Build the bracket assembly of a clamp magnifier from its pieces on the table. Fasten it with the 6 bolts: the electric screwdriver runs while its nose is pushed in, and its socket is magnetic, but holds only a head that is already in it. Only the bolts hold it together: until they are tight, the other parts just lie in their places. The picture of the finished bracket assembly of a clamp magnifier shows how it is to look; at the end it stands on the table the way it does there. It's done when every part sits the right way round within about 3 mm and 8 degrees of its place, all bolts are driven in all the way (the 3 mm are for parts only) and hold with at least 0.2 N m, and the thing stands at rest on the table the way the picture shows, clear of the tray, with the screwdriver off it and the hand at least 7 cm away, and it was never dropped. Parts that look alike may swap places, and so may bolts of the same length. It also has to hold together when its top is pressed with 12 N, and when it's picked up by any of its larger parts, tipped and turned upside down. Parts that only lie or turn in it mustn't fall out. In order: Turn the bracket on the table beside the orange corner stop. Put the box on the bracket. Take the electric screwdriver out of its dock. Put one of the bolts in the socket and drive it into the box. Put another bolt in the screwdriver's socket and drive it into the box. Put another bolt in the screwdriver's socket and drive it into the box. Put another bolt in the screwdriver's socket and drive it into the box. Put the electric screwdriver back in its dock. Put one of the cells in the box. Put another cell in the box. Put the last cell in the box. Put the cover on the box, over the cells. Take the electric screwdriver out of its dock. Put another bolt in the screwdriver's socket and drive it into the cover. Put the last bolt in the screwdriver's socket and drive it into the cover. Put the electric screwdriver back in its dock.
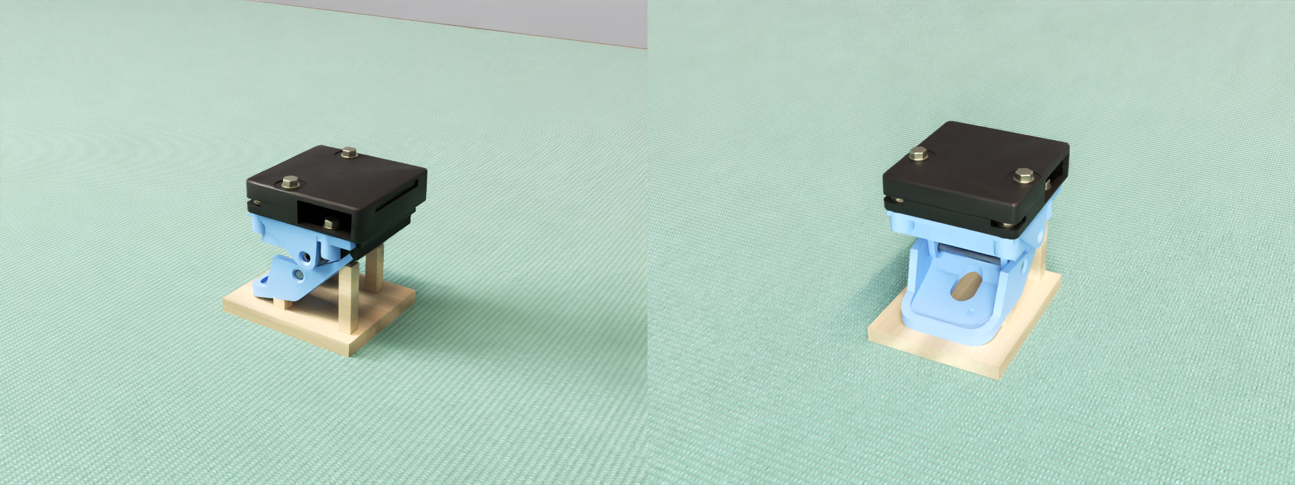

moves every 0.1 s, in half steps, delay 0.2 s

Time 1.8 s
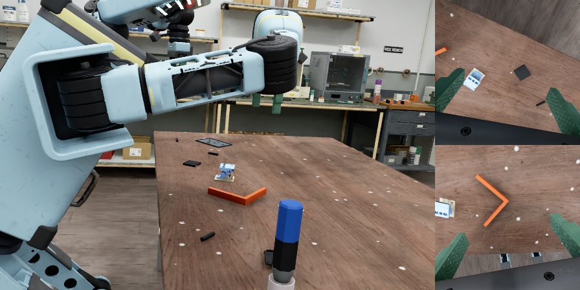C513 R534535513500600499534500406110e525503440 L468528576500600500466500594110e398476608

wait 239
E505499
E524493
E554484
E588474
E615466
E632461
E635460
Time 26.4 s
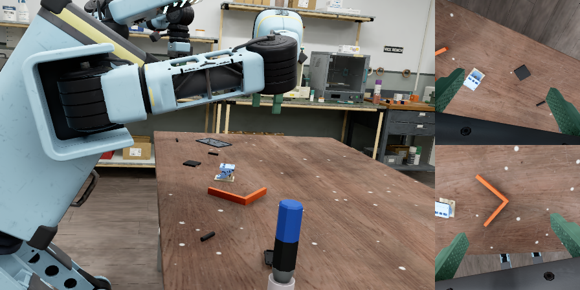C513 R534535513500600499534500406110e525503440 L468528576500600500466500594110e398476608

E623463
E599470
E564481
hold
hold
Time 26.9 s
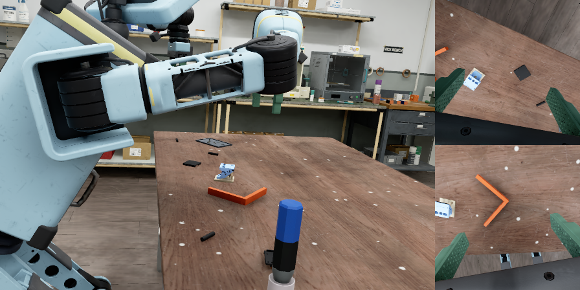C513 R534535513500600499534500406110e525503440 L468528576500600500466500594110e398476608

hold
hold
hold
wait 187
E491500
E467502
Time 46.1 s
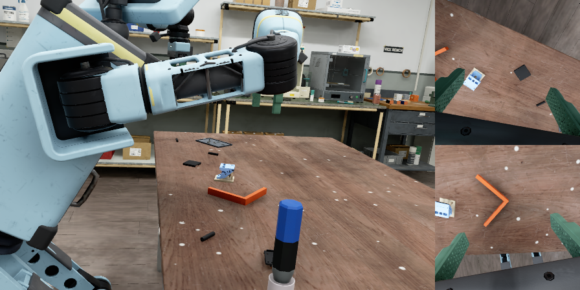C513 R534535513500600499534500406110e525503440 L468528576500600500466500594110e398476608

E435503
E405505
E388506
E391506
E413505
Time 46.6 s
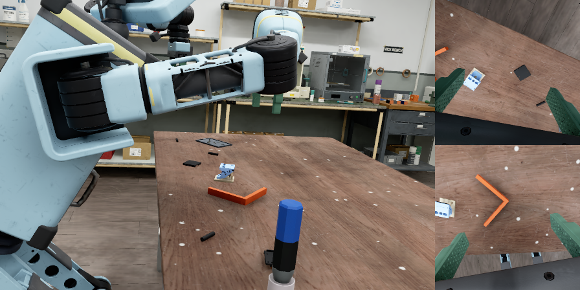C513 R534535513500600499534499406110e525503440 L468528576500600500466500594110e398476608

E447503
hold
hold
hold
hold
